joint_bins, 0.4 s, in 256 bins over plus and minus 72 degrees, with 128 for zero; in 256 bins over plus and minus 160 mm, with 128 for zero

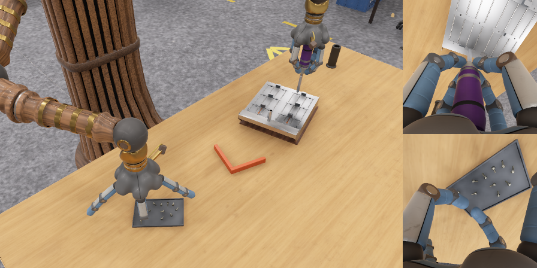R joints 56 63 -94 85 64 -84 62, 711 -367 794, 0 0 -100, 86 -51 0, 12, tips 0 -16 162, 143 0 160, 0 16 163, -145 0 158. L joints 59 64 -79 94 65 -100 111, 711 390 938, 3 -3 -100, -15 -99 2, 22, tips 0 21 177, 22 0 178, 0 -20 177, -19 0 178. Torso joints 366. Base. Camera 1260 -660 1630, -53 51 -68, 69 72 0

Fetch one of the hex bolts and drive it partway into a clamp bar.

128 128 128 128 128 128 128 16 128 128 128 128 128 128 128 128 128 128 128 128 128 128 128 128 128 128 128 9 128 128 128 128 128 128 128 128 128 128 128 128 128 128 128 128
